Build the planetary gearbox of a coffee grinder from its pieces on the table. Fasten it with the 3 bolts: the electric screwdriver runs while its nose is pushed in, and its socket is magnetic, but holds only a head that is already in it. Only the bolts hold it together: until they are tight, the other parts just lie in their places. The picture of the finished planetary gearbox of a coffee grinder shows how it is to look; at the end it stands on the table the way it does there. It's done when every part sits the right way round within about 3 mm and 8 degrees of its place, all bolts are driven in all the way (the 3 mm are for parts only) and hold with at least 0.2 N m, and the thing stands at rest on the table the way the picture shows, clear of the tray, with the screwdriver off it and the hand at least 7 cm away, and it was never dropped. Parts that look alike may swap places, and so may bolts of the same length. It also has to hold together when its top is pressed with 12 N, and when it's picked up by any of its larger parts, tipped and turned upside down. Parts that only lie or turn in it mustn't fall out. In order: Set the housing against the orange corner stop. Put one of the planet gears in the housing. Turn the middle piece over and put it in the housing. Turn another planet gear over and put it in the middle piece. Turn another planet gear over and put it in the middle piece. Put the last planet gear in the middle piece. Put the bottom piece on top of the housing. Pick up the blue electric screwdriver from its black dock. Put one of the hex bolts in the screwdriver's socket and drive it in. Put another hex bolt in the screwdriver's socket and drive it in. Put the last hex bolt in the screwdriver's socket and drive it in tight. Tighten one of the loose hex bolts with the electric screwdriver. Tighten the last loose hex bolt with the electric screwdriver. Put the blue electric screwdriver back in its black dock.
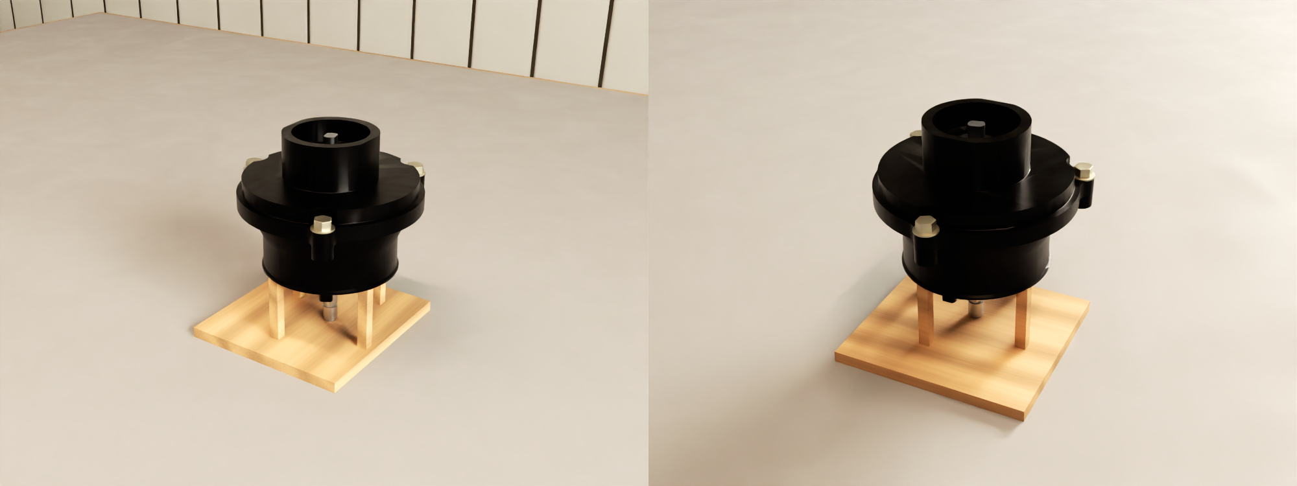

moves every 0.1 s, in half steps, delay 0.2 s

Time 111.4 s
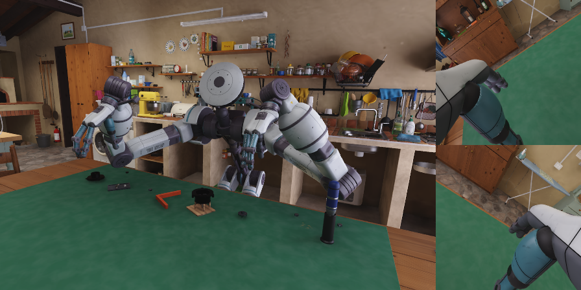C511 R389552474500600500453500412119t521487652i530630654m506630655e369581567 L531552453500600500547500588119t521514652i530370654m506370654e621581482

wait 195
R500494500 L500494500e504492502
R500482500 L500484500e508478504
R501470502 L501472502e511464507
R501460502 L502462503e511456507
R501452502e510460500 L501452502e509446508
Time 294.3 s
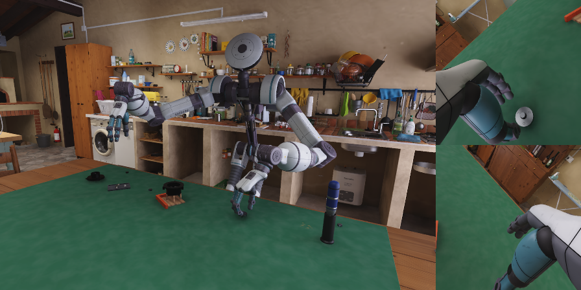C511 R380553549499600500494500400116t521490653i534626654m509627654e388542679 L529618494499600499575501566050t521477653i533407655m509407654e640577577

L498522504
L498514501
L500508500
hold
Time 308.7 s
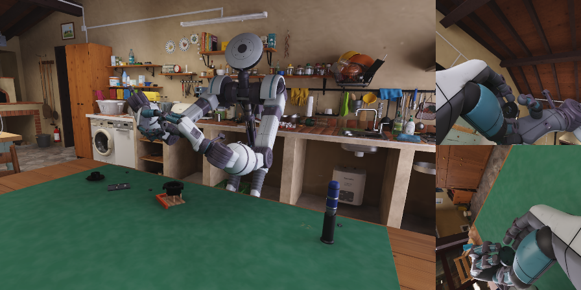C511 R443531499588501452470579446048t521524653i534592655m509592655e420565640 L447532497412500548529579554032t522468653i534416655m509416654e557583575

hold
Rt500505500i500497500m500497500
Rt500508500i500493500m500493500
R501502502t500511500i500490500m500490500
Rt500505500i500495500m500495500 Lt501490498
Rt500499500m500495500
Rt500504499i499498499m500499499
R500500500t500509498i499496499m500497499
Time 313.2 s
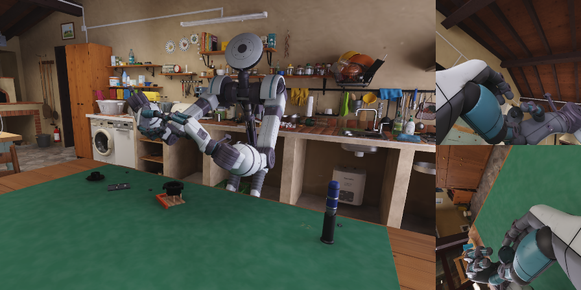C511 R443532500588501452470579446032t521532653i534585655m509583654e421566641 L455532493412500548529579554047t521476653i534408655m509408654e561583574

hold
hold
hold
hold
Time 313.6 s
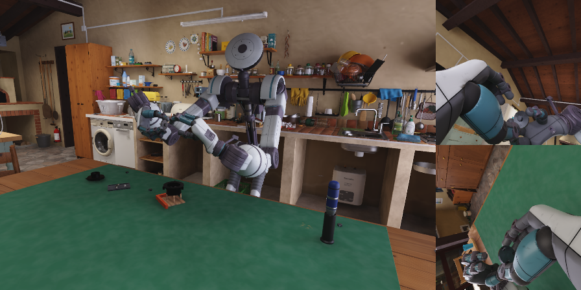C511 R443531499588501452470579446032t521532653i534585655m509583654e420566641 L460532490412499548529579554047t521476653i534408655m509408654e565583571

Rm500496499
hold
hold
Lm500499501
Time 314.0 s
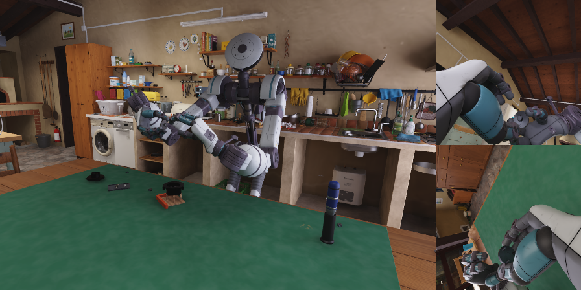C511 R443532499588501452470579446032t521532653i534585655m509583654e420566641 L460532490412499548529579554047t521476653i534408655m509408654e565583571

Lt500505502i499494502m499506497
Lt500517502i495481502m498524483
Lt501525501i492472500m498533462
Lt501527499i493471497m500530447
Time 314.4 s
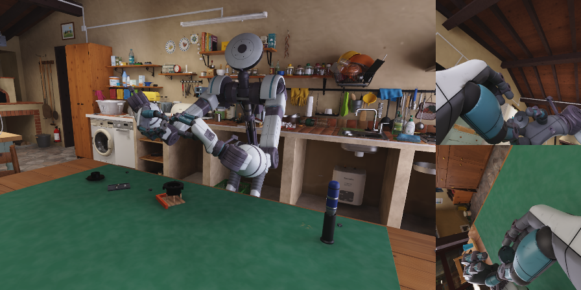C511 R443532500588501452470579446032t521532653i534585655m509584654e420566641 L460532490412500548529579554049t521477653i534406655m509409654e565583571

Lt500523497i492481497m501515461
Lt500514497i495490497m501504481
Lm501501493
Lm500500495
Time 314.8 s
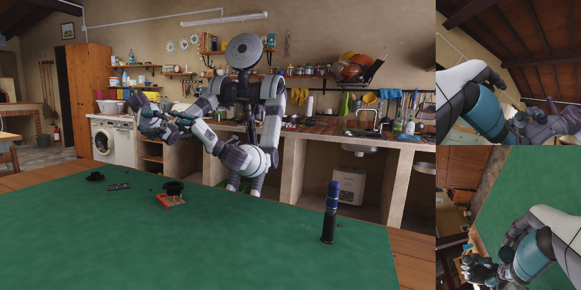C511 R443532499588501452470579446032t521532653i534585655m509584654e420566641 L460532490412500548529579554080t522510653i524372653m508446599e565583571

hold
hold
Lm500500499
hold
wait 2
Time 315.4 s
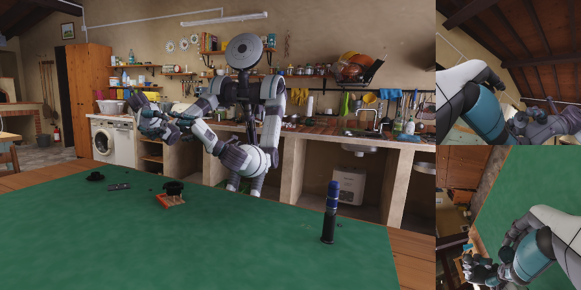C511 R443532499588501452470579446032t521532653i534585655m509584654e420566641 L460532490412500548529579554083t522513652i522373654m508446593e565583571

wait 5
R500502503 L504500499499500498500t500492502i499503501
R497508510501498504500 L516502495499500496500t500488502i499507501
R496520518501494512500 L534502491495502491500t500486501i500510500
R492532529499492518500 L557504486492504483500t500488500i500510500
R491542537501490524500 L575506482491506479500t500490500
R490550546502486529500 L579510481489508476500t500490500i500506499
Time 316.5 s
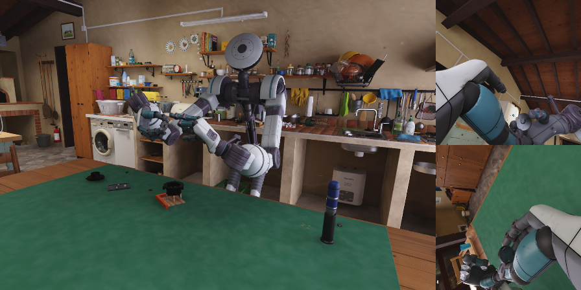C511 R443534502589504454468578446032t521532653i534585655m509584654e419566642 L463532489413503548532579553068t522502654i521382656m508446593e568582570

R489554551502484532500 L575512485488508471500t500491498i500508499
R487558555501484534500 L567514488488506469500t500490492i500510496
R489560557501484534500 L561518493487504467500t502490486i501510491
R490560559501484534500 L553520497487502464500t502490482i502510486e575464472
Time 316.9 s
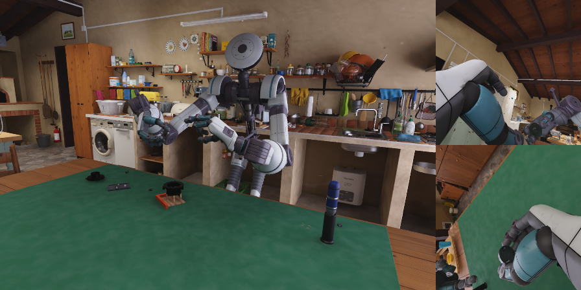C511 R441545511590523462458571443032t521532653i534585655m509584654e414567650 L479535485417522551548576545051t522490653i522391655m508446593e583577563

R490558559501484534500 L546522497488500461500t502493487i503509485
R492556555501484534500 L542524498489500463500t500493493i502509489
R492556552503484533500e473492546 L537526499489498463500t500492498i502509495
R491554550502484532500 L533526497489494463500t500490499i501510498
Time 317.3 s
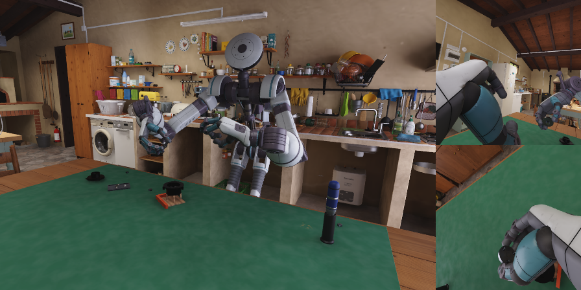C511 R438559524584546472448559438032t521532653i534585655m509584654e409567661 L491541484427547549567564538031t524477635i524406640m508446593e598571558

R491554550502486532500 L530524497490492465500i500505500
R493558556501486534500 L529522498491490466500i500505500
R494560558501484534500 L526518498491490466500t500501500
R493562559503484536500 L524516499491488466500t500501500
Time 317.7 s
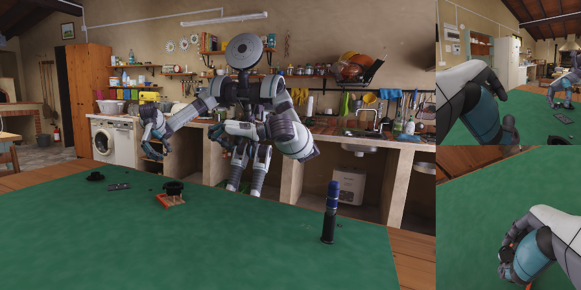C511 R436571535573565481442546433032t521532653i534585655m509584654e404566671 L499547484441568543580547536015t524467633i526417635m508446593e610565555

R491562557503484536500 L524516499490486467500t500499500i500501500
R492560555503484533500 L524518499490484467500t500500499i500502500
R493558553502484532500 L522514498491482469500t501497499i501505499m500500498
R493558553502486532500 L520508497490480470500t501494498i502507497m500501496
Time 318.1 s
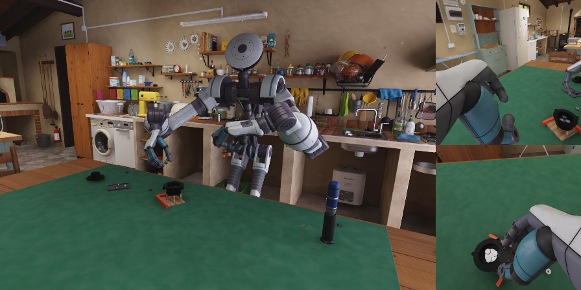C511 R434585548555583490439531427032t521532653i534585655m509584654e400566683 L505552483456583533586529541014t524467633i526419635m508446593e619558553

R495560555502486532500 L520506500490478470500t500499501i500498500m500500501
R496562556500484533500 L520504500489478473500i499496501m500500502
R497566558501484534500e491492550 L519504498489478473500t499502501
R497566558503486536500 L517498499489476476500
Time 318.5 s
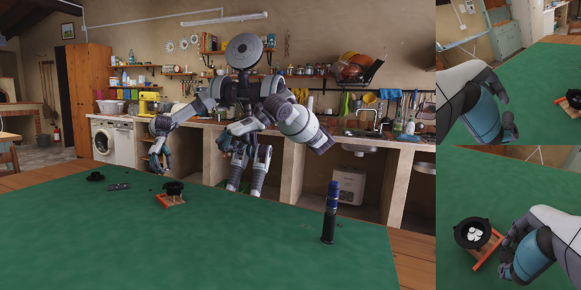C511 R431598560535594496442518421032t521532653i534585655m509584654e399565694 L510555482472593522584513552006t525462632i527424633m508446590e626553552

R496562554503486533500 L517494499487476477500
R497558545502488526500 L518494501487474477500e512474493
R497550532500490520500 L524490499488474479500
R498542520500494513500 L538492496489478483500
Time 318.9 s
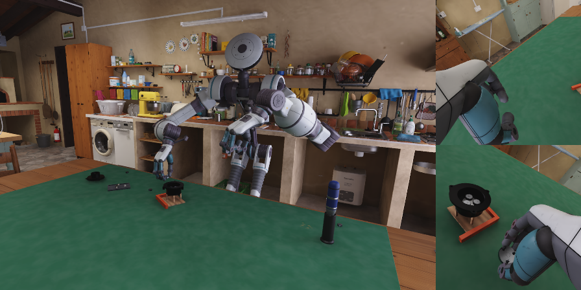C511 R429613572510600500448505415032t521532653i534585655m509584654e398565704 L515556481486599510575503566011t524464633i526419635m508446593e629548551

R499532511 L555498493492486486500
R500518503501500502500 L577502486494492492500
R500510500 L596504481
L605508479
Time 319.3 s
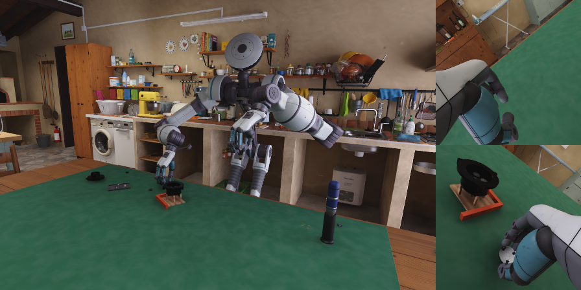C511 R428622577500600500452500412032t521532653i534585655m509584654e399566709 L523554480498600501564500577011t524464633i526419635m508446593e634544551

L606508476500502500500
R500500500 L601508477
L597508478502502499500e566470533
L600508478
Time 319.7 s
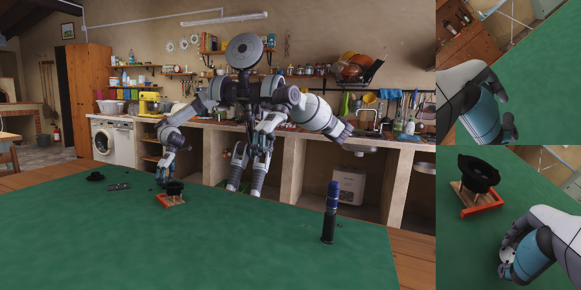C511 R429623577500600501452500412032t521532653i534585655m509584654e399566709 L545556475499600500563501577011t524464633i526419635m508446593e649540557

L604508477
L607510478500502500500
L606510476
L604508477500502500500
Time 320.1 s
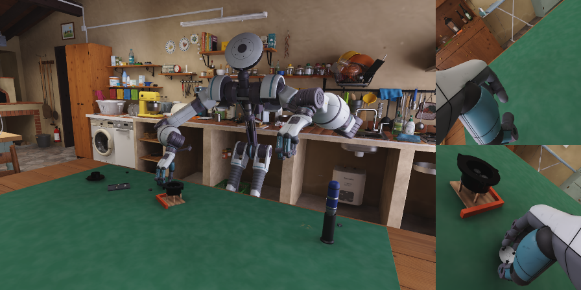C511 R428623577500600501452500412032t521532653i534585655m509584654e399566709 L566557470500600500564500577011t524464633i526419635m508446593e663534565

L604510477
L606508476
L604510477500502500500
L602508479
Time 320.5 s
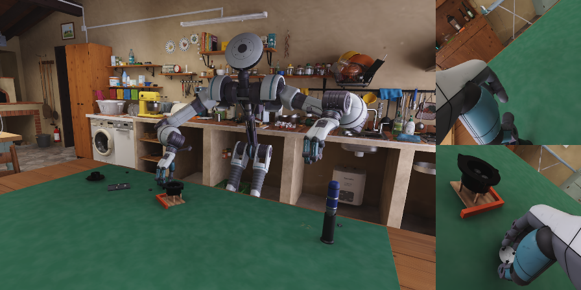C511 R429623577500600501452500412032t521532653i534585655m509584654e399566709 L588559465500600500565500576011t524464633i526419635m508446593e674528572

L598512480
L591520480e521476517
L578536483500502500500
L560560489
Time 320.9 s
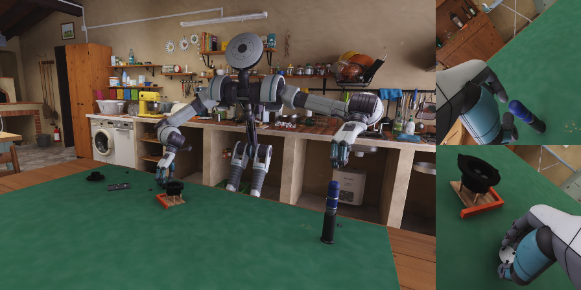C511 R429623577500600501452500412032t521532653i534585655m509584654e399566709 L608561461500600500566501575011t524464633i526419635m508446593e681522578

L542582492500502500500
L529598495
R500500500i500493499m499495499 L522604496
L519606498502502499500e490536500
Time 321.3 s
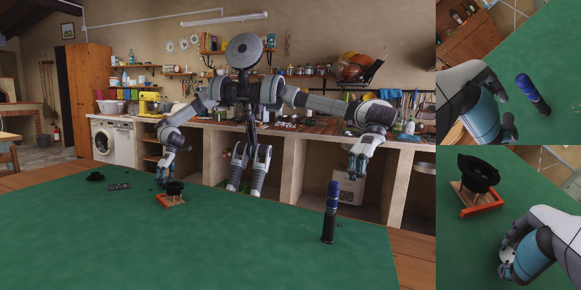C511 R429623578500600501452500412032t521532653i534585655m509584654e399566709 L623571458499600500567501574011t524464633i526419635m508446593e683522580

L518604497
Ri499493498 L518600497499502498500
L516596498
L518592497
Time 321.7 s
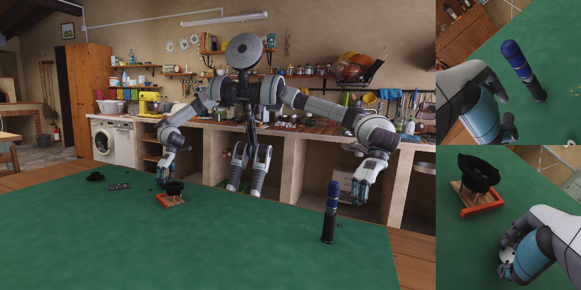C511 R429623578500600501452501412032t521532653i535584655m508583655e399567709 L628595457499600501568500573011t524464633i526419635m508446593e681530580

L516582498
L509558498
L504534499
hold
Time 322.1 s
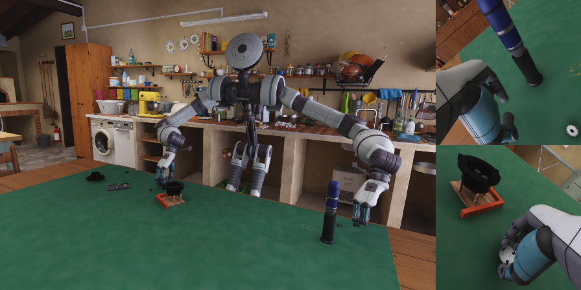C511 R429623577500600501452500412032t521532653i535584655m508583655e399567709 L632615456499600501568500573011t524464633i526419635m508446593e676540580

hold
L501500502500502500500
hold
L502500499500500500500
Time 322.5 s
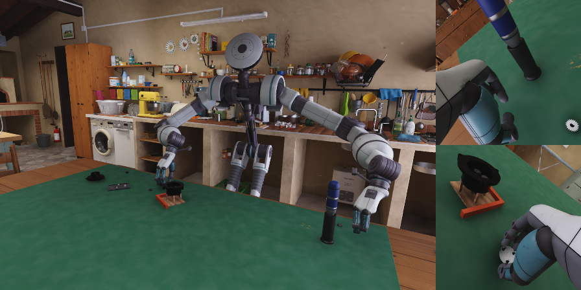C511 R429623577500600501452500412032t521532653i535584655m508583655e399567709 L632619456500600500568500573011t524464633i526419635m508446593e675543580

hold
hold
hold
hold
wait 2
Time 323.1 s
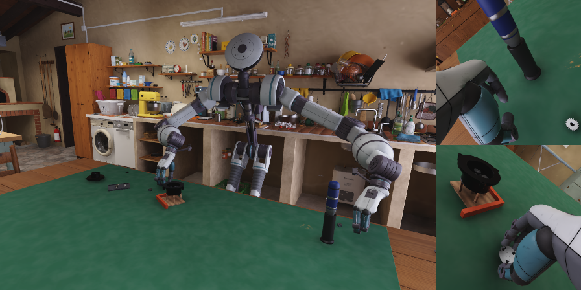C511 R429623577500600501452500412032t521532653i535584655m508583655e399567709 L632619456500600500569500573011t524464633i526419635m508446593e675543580

R500502500
hold
R500502500
R500502500m501496499
R500504500
hold
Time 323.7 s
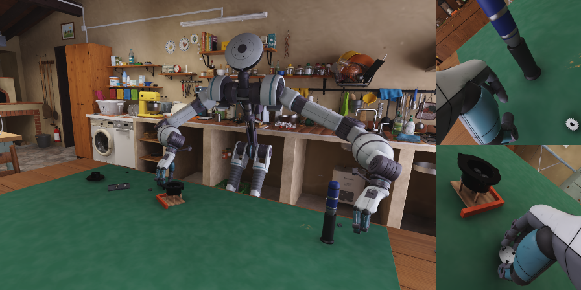C511 R429623577500600501452500412032t521532653i535584655m508583655e399567709 L632619456500600500569500573011t524464633i526419635m508446593e675543580

R500502500i498493498
R500502500
R500504500
R500504500
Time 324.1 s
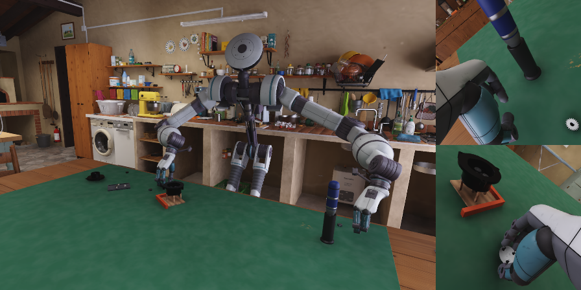C511 R429624577500600501452500412032t521532653i535584655m509583655e399567709 L632619456500600500569500573011t524464633i526419635m508446593e675543580

R500504500
R500500500
hold
hold
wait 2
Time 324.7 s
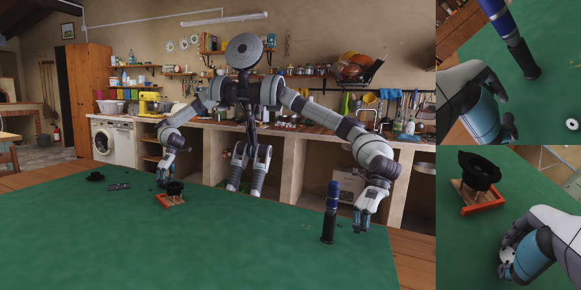C511 R429625577500600501452501412032t521532653i534584654m509583655e399567709 L633619456500600500569500573011t524464633i526419635m508446593e675543580

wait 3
Rt501511498
Rm499495498
hold
Rt501509498i499494499m500496498
Rt500504500i500498500m501499500
Rt500499500i500501500m501501501
hold
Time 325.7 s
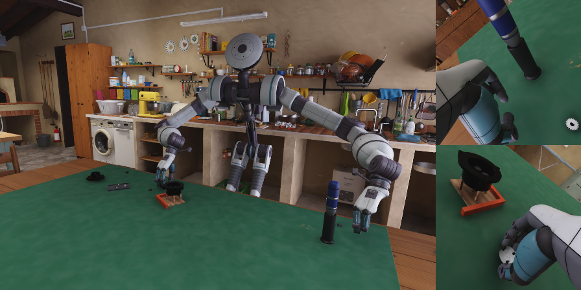C511 R428625577500600501452501412032t521531653i534584654m509583654e399567709 L633619456500600500569500573011t524464633i526419635m508446593e675543580

Ri500501500m500501500
Rt500499500i500501500m500502500
Rt500498500i500503500m500504500
Rt500494500i500507500m500509500
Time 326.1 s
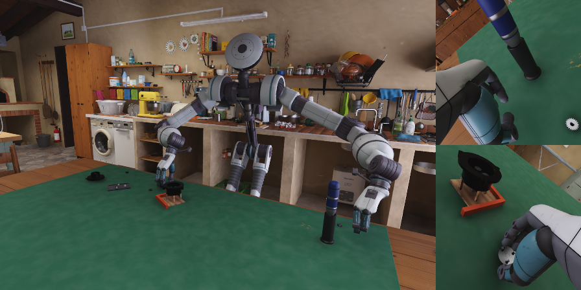C511 R429625577500600501452500412035t521529653i534586655m509584655e399567709 L633619456500600500569500573011t524464633i526419635m508446593e675543580

Rt500491500i500508500m500511500
Rt500494500i500504500m500510499
Rt500498500m500507499
Rm500502499
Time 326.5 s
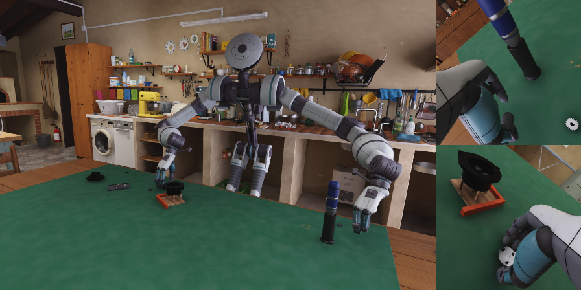C511 R429625577500600501452500412047t521525653i534592655m509592655e399567709 L633619456500600500569500573011t524464633i526419635m508446593e675543580

Rm500497500
Ri499500500
Rm500496501
R500494500
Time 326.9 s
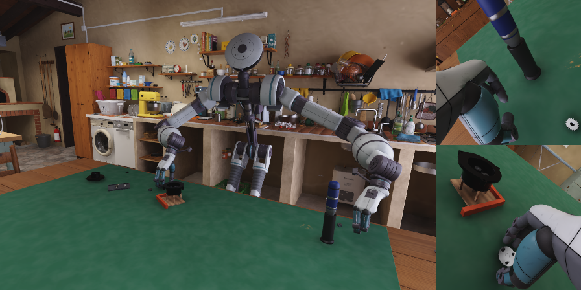C511 R428625577500600501452500412052t521522653i534593655m509596654e399567709 L633619456500600500569500573011t524464633i526419635m508446593e675543580

R500484500
R500468500
R500458500
R502470499
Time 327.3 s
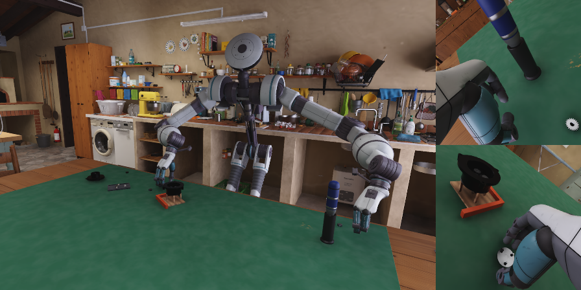C511 R429622577500600501452500412050t521522653i533593655m509593655e399567709 L632619456500600500569500573011t524464633i526419635m508446593e675543580

R502488499
hold
hold
hold
hold
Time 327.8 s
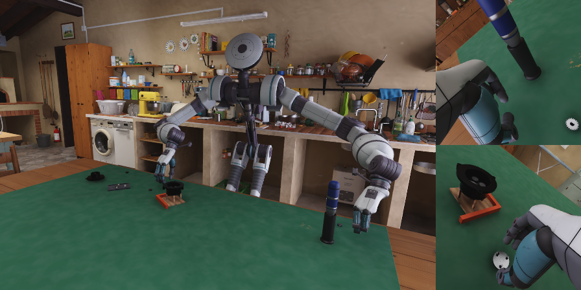C511 R429617577500600501452500412050t521522653i533593655m509593655e398565708 L632619456500600500569500573011t524464633i526419635m508446593e675543580

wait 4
Rt500496500i499505501m499495497
Rt500485501i496517502m498479485
Rt500474501i493525501m498464461
Rt501471499i492526498m500469449
Rt501477497i493519496m501483456
Ri495512497m501496481
